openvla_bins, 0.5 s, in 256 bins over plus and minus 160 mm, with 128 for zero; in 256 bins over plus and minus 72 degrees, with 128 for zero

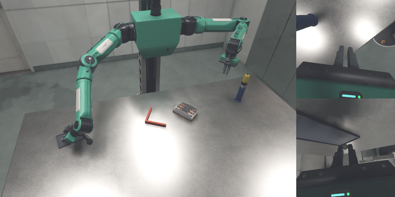R -461 221 1128, -70 41 58, -20 68 -71, 14. L 537 -182 1418, 0 76 65, -77 -42 49, 11. Base. Camera 943, -1 -76 -65

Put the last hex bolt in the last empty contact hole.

208 108 138 160 103 87 21 128 128 128 128 128 128 25 128 128 128
